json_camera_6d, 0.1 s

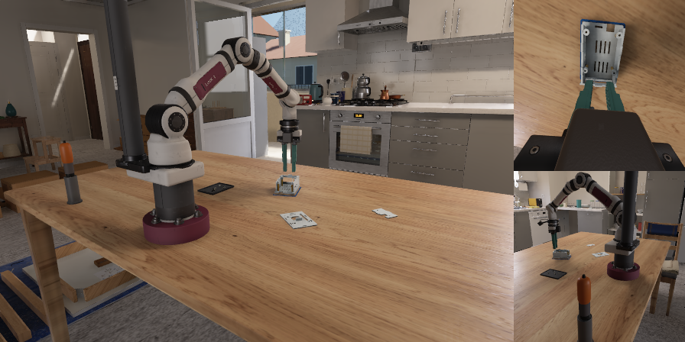R 117 -10 1224, 2 97 24, -95 -5 30, 20. Camera 372, -3 -97 -25
{"arm": {"position": [0.117, -0.010, 1.224], "rotation": [-0.303, 0.233, -0.924, -0.953, -0.050, 0.300], "gripper": 0.020}}

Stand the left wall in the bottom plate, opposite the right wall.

{"arm": {"position": [0.117, -0.016, 1.223], "rotation": [-0.302, 0.232, -0.925, -0.953, -0.050, 0.299], "gripper": 0.020}}
